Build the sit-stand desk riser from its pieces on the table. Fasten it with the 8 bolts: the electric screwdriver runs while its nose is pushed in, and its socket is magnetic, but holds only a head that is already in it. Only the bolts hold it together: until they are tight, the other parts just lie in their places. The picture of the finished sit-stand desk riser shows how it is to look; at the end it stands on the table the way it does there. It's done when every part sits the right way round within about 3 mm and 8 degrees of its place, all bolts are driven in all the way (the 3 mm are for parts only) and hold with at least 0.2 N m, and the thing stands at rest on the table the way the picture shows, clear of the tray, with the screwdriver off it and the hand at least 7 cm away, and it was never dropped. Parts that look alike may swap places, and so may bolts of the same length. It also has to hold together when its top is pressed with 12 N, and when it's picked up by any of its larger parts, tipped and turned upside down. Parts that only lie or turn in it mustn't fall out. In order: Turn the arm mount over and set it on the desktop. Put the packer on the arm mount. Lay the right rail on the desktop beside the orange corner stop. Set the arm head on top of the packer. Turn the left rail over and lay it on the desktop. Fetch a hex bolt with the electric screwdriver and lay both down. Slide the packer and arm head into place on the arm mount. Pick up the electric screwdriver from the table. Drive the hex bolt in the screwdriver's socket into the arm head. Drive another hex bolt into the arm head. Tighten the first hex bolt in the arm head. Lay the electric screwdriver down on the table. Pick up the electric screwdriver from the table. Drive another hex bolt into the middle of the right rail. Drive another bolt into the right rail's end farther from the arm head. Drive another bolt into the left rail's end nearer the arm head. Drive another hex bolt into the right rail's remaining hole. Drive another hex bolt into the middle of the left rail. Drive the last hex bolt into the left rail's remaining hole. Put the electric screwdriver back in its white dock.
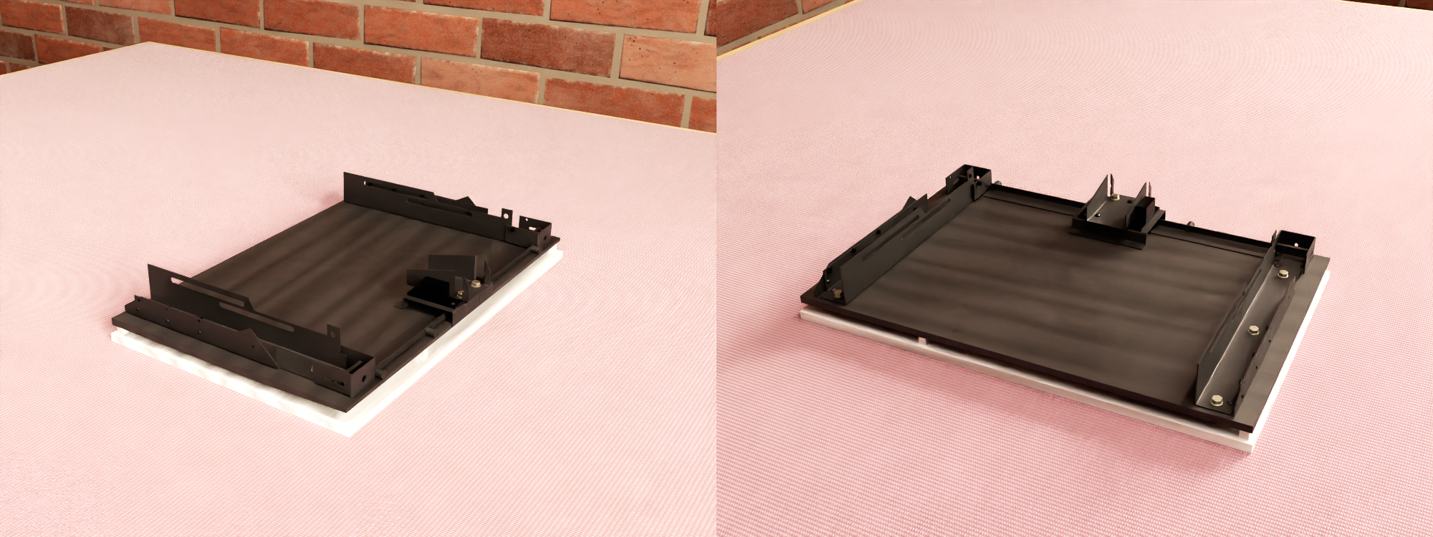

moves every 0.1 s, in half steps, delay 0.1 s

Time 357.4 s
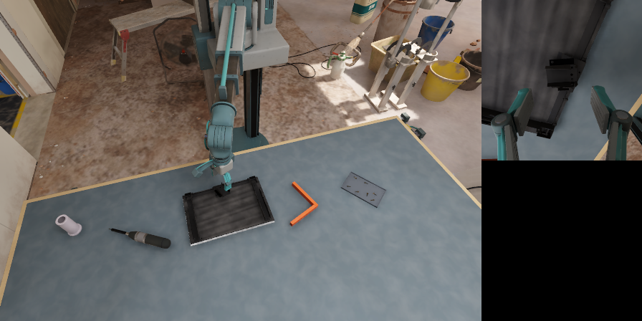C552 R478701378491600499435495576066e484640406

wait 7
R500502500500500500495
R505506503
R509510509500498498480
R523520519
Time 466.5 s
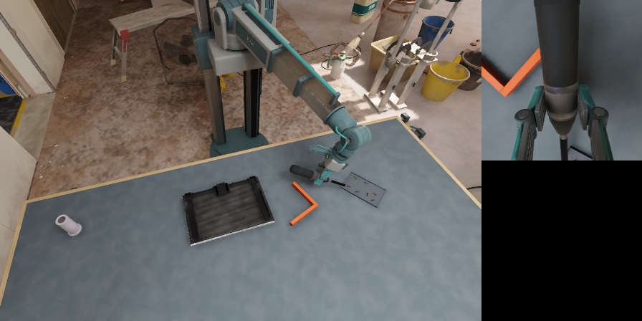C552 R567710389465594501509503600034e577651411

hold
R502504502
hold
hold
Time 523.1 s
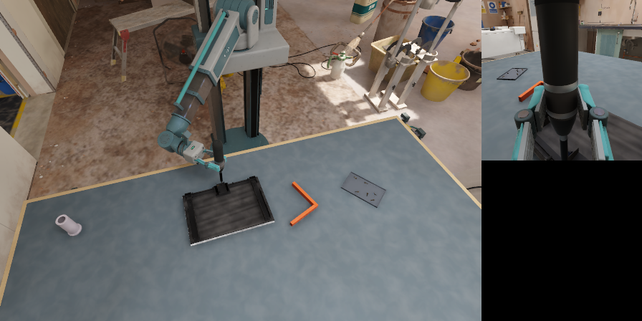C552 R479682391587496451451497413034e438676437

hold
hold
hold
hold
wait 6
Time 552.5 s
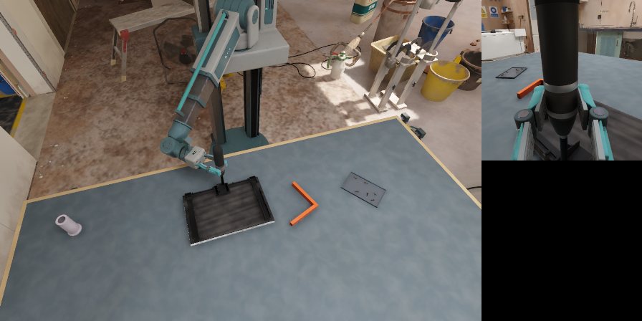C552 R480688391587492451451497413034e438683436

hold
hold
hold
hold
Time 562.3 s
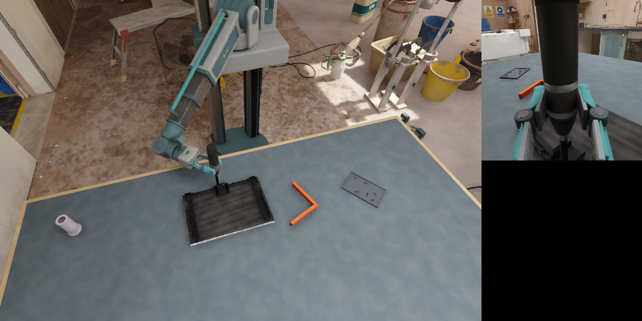C552 R475685389589493455455498411034e433680433

R500498500
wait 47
R500500500
R498504500
R498506500
R498508500
R498508500
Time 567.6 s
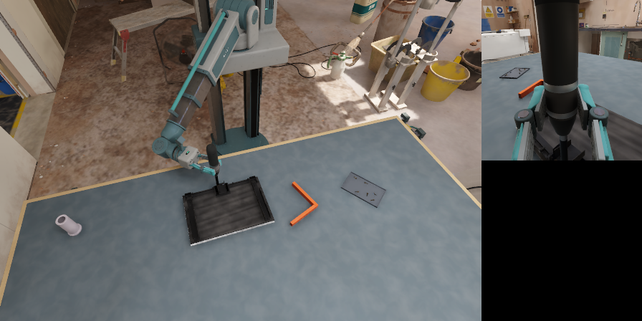C552 R475685389589493455454498411034e433681433

R500506502
R500504502
R500502502
R500502502
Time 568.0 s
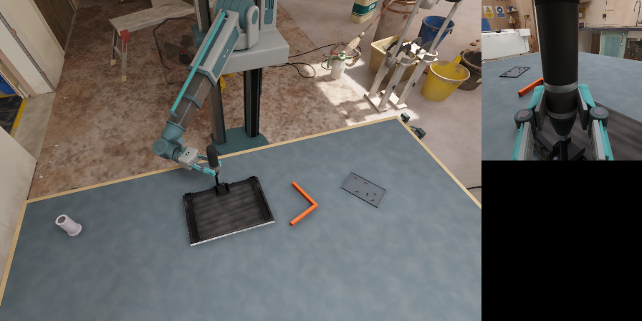C552 R475687389589493455454498411034e433682433

R500502502
R500504500
R500504500
R500506500
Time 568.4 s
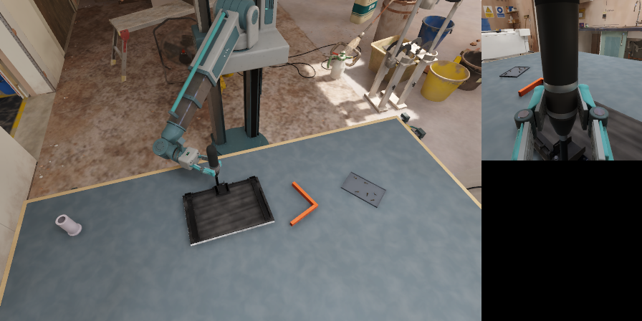C552 R475687390589493455454497411034e433682433

R500508498
hold
R498508498
R498508498
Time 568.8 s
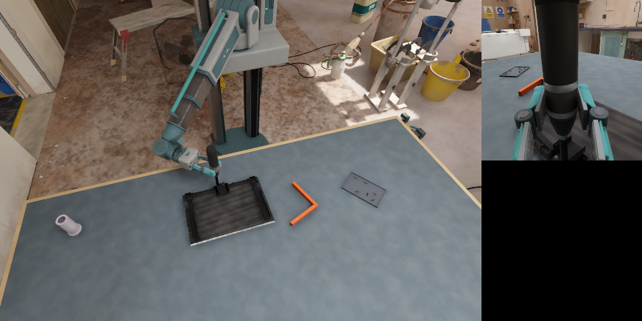C552 R474687390589492455455498411034e433683433

R498508500
R500508500500500502500
R500508500
R500508500
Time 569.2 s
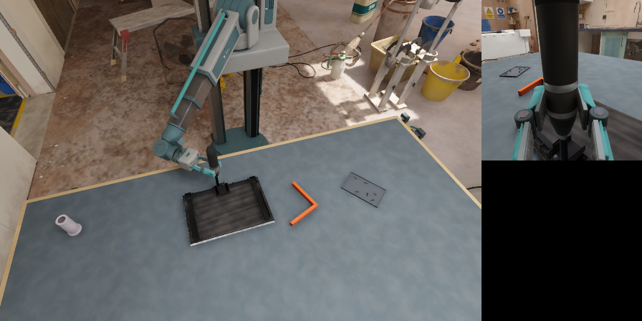C552 R474688390589492455455497411034e433684433

hold
R498508498
R498508498
hold
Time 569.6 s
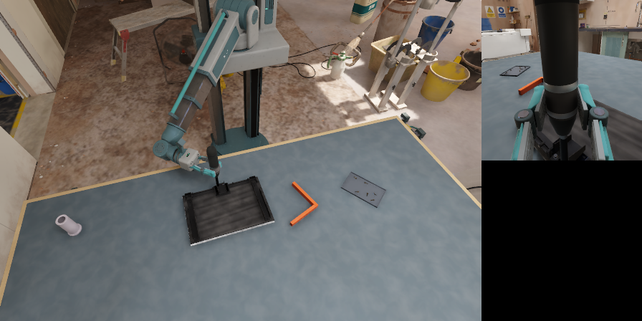C552 R475688390589492455455497411034e432684433

hold
hold
hold
hold
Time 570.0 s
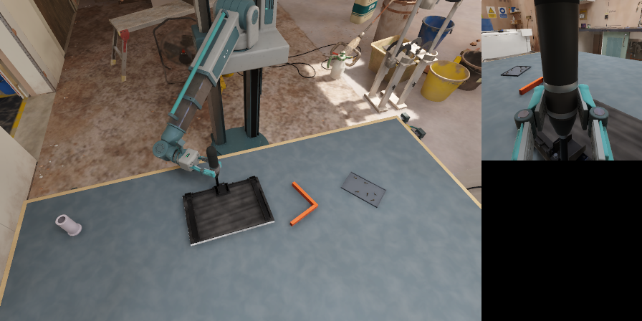C552 R474689390589492456456497410034e432684432

hold
hold
hold
hold
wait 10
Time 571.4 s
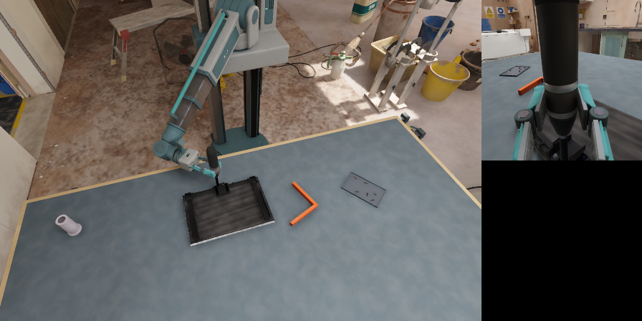C552 R474689390589492455455497411034e432684433

hold
R500504500
R500500500
R500494500
R500492500502498502500
R500492500502494502500
R500492498
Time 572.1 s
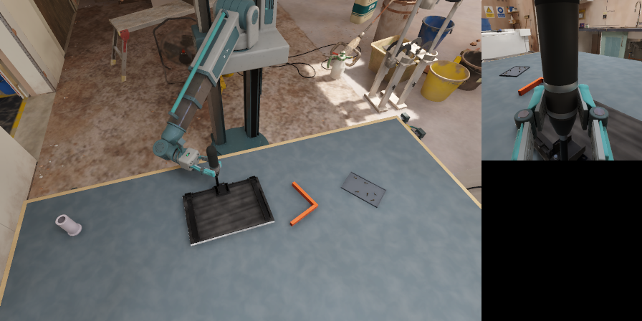C552 R475688390589493455455497411034e433683433

R500490500500492500500
R500488500
R498492500
R500494500
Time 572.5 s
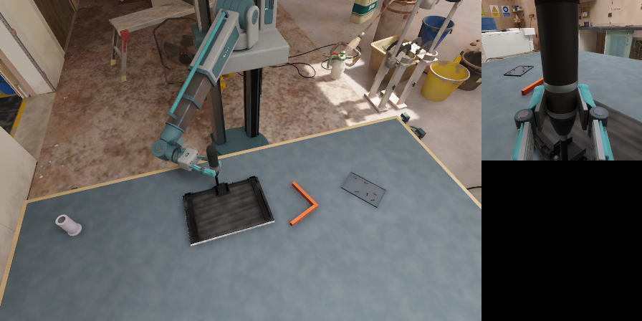C552 R474687389591493458458498409034e432682431

hold
hold
hold
hold
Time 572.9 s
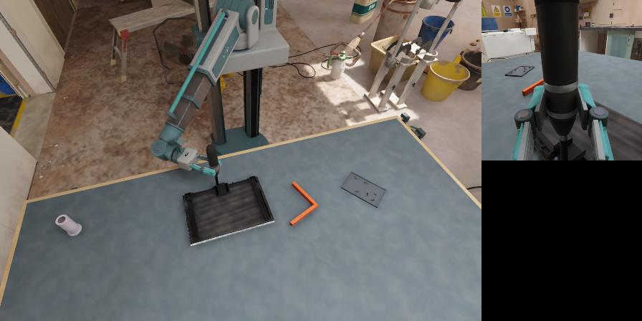C552 R474686389591493459459497409034e432681431

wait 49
R500490500
R500478500
R502456502498500500500
R508438503496500503500
R521444503486500512500
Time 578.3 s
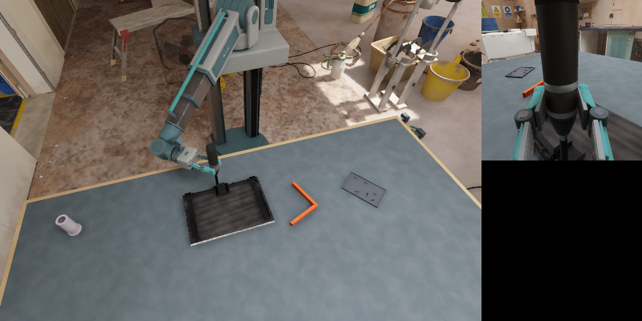C552 R474684389591493459459497409034e432679431

R536460501475502524500
R556488494463502536500
R569506490456500543500
R577516487450498547500
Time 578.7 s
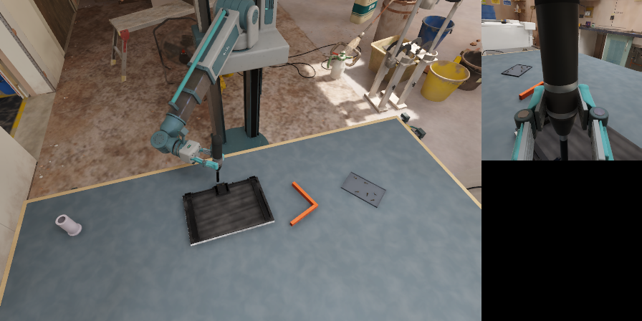C552 R479677390591498459459483410034e436671432

R577520487448496550500
R579520487447494552500
R579520489447492552500
R579520489449488552500
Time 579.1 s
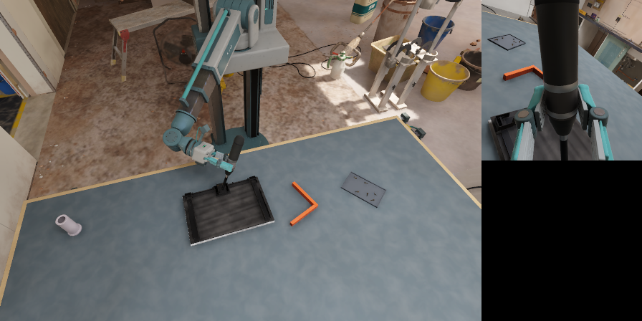C552 R492681388591512459470450419034e447667431

R581520489449486552500
R579520491451484551500
R578520491450482549500
R576522491450478549500
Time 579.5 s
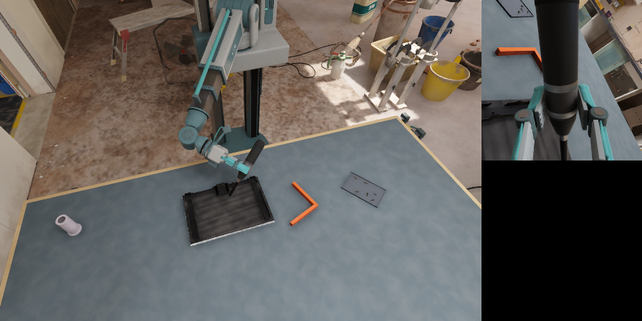C552 R505686386588526460493423436034e459662429

R578524491452476549500
R579524491453474551500
R579522491455472551500
R577520489454470549500
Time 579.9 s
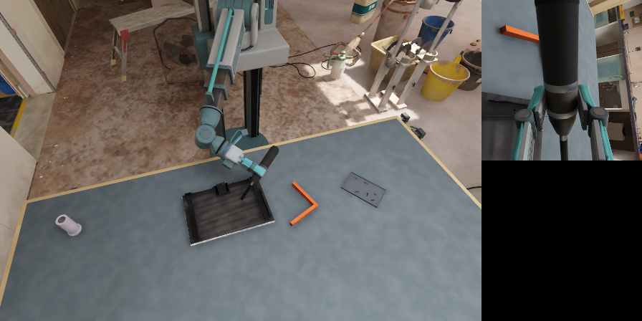C552 R516692385584539462523412459034e472659428

R575520489456468549500
R575520489458466548500
R578518491458464548500
R576518495460460546500
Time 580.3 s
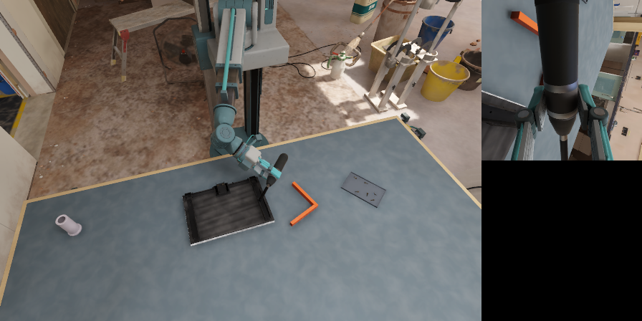C552 R528696383577553464552415487034e485656426

R575520502462458546500
R572520508462456546500
R569520517464456545500
R566518525466454545500
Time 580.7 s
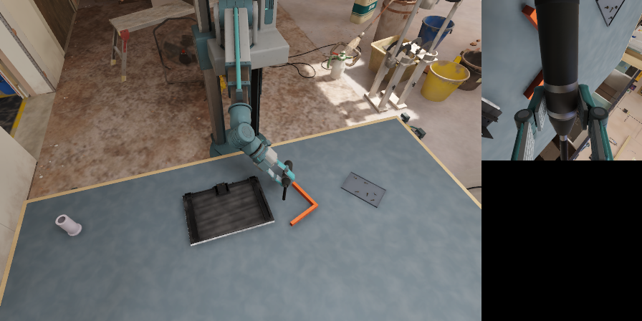C552 R538700382569564468571432518034e498654423

R565516533468452545500
R562516542468450545500
R557516548470450545500
R556516555472448542500
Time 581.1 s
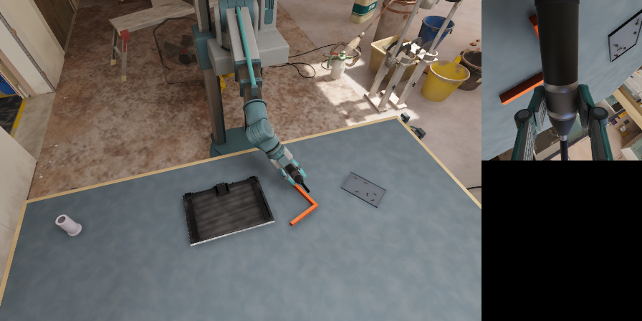C552 R547704385560575471577457548034e511652426

R555514559474446542500
R557512559476444542500
R556510557478442542500
R556510555482442541500
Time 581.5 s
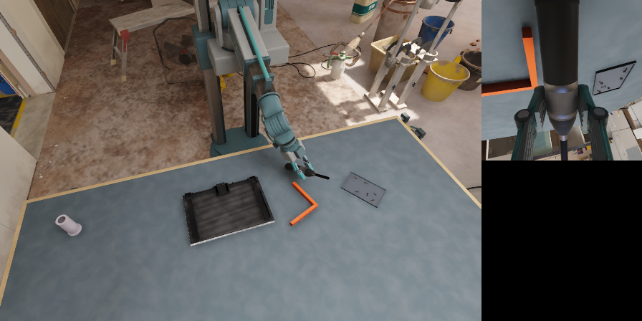C552 R555706393549584475566484574034e524650432

R556512555483440539500
R556516557485440538500
R556518557485438536500
R557518559489436536500
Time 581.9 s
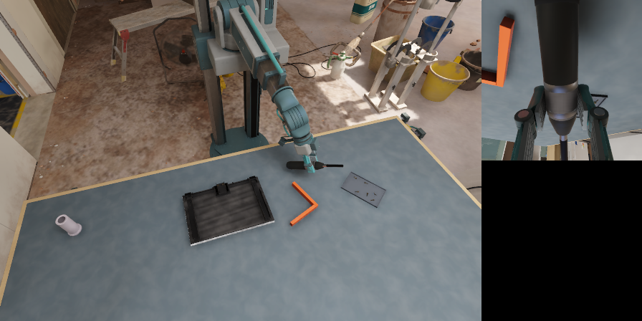C552 R564708401537591480540504592034e536649436

R557516559491436536500
R557514559493436535500
R556512557495434535500
R556512557497434533500
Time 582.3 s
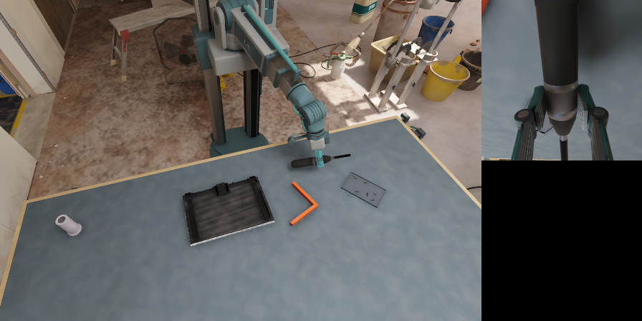C552 R573710409524596485504515599034e549649441

R554514557499434533500
R555514559500434532500
R555514559502432530500
R555514559506432529500
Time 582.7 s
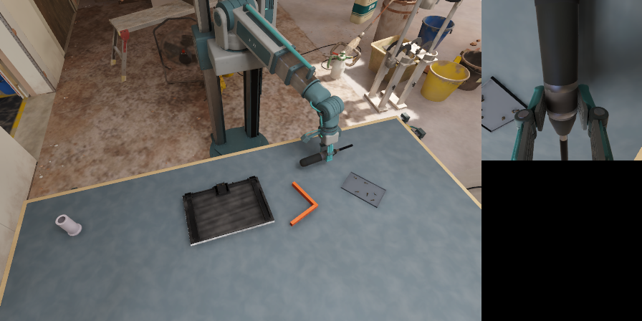C552 R583712417511599490467514593034e563649445

R553516559508434527500
R545522548507446523500
R533530536506460517500
R521538519503476510500
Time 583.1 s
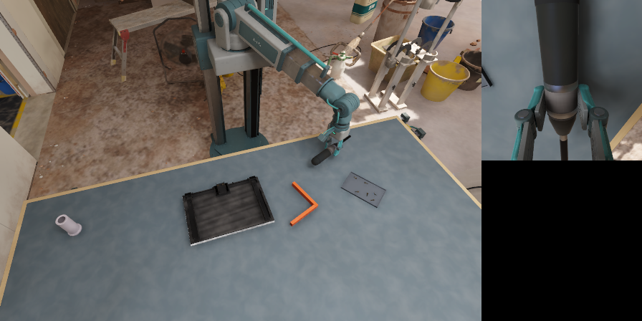C552 R592715425499600495435503576034e576651450

R509540509
R505532503
R501520504
R500510502
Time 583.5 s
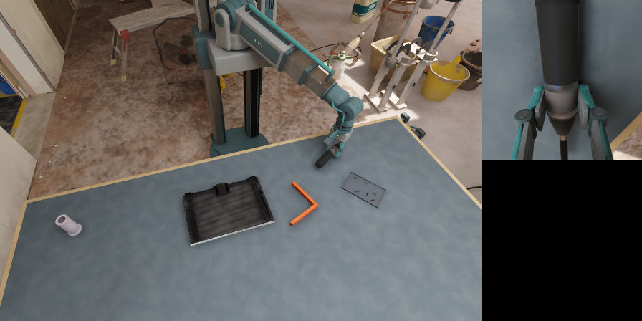C552 R595721428495600496427499568034e581657450

hold
hold
hold
R500498500
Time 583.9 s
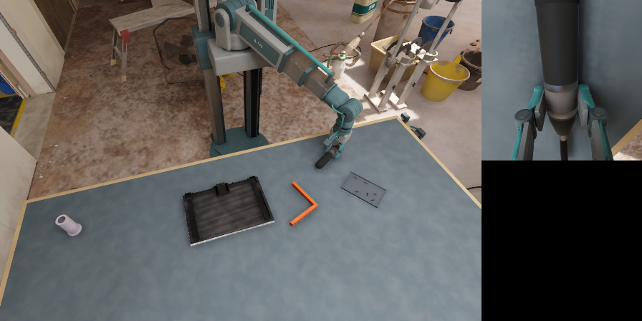C552 R595723428495600496427499568034e581658451

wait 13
R500498500500500502515
R500500500500500500505
hold
hold
hold
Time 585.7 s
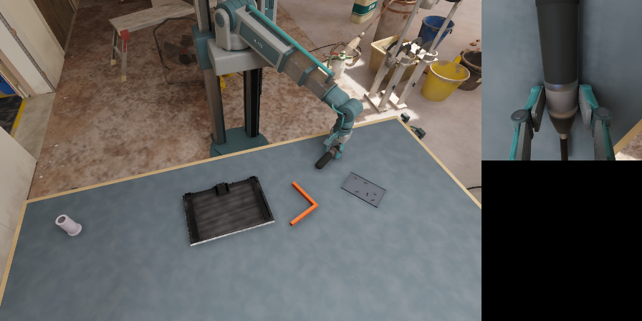C552 R595723428495600496427499568039e581658450

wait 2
R500500500502500500500
R498502498505500495500
R498502498507500493500
R498502498509500491500
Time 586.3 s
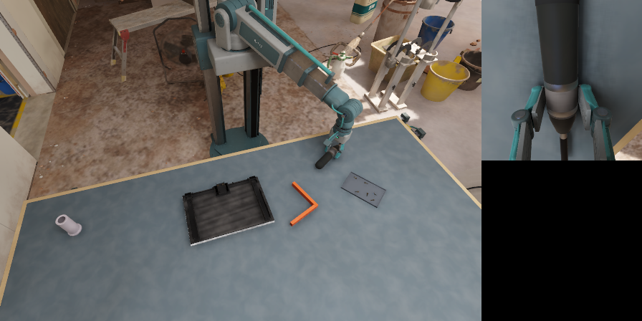C552 R595723428496600497427499568039e581658450

R498502498507500493500
R498502498505500495500
hold
R500500500502500498461
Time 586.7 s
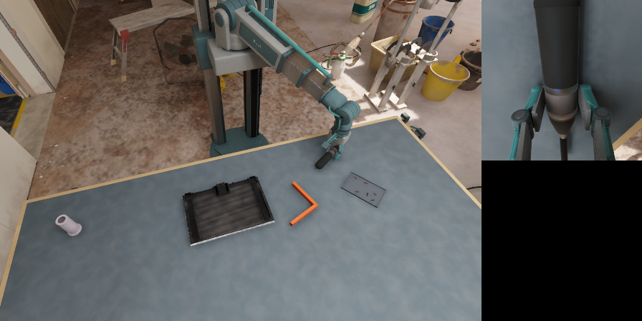C552 R595724428500600501427499568039e578659448

hold
hold
hold
hold
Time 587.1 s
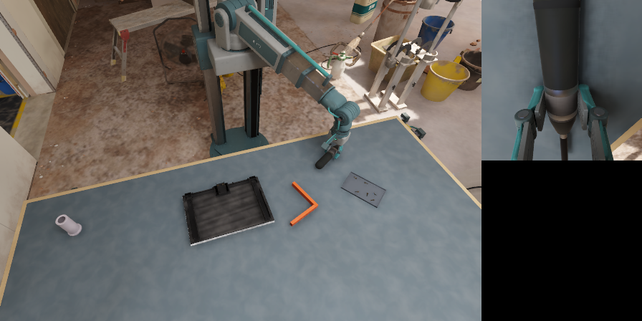C552 R595724428501600501427500568034e578659448

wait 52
R500496500
R500488500
R500476502500502500500
R500460502500504500500
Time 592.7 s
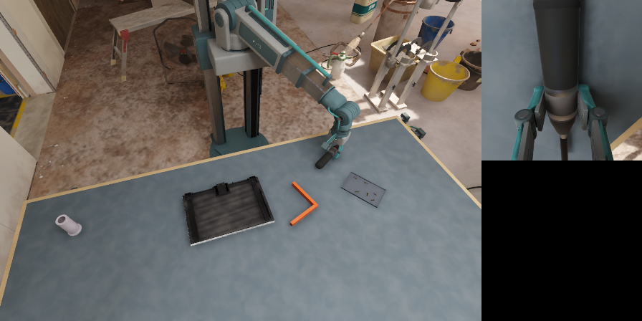C552 R595723428501600502427499568034e578658448

R504452499500512500500
R511456490500528500500
R518468481500544498500
R524482472502558498500
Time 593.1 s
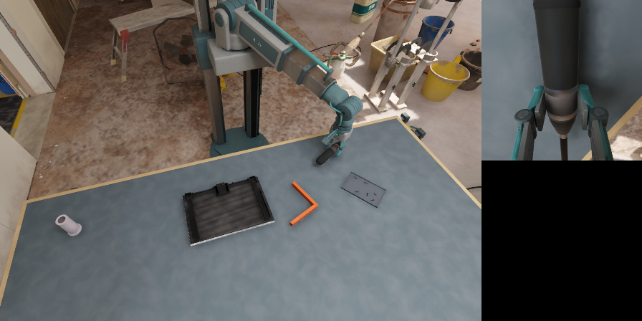C552 R595717427501600502433499574034e578653448

R528490468501566496500
R529494466501572496500
R529496464501572496500
R531494463503572495500
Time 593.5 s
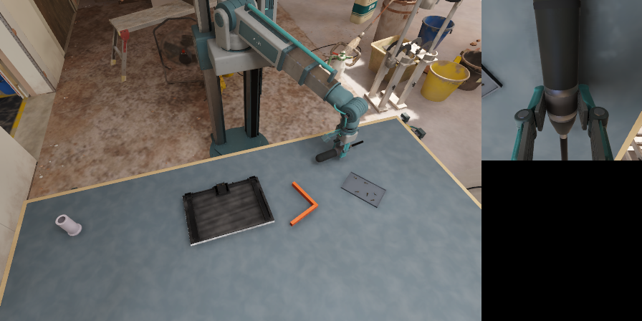C552 R598715423504600502463500593034e581652443

R531494463503572495500
R531494465505574495500
R530494468506574497500
R532494467506574497500
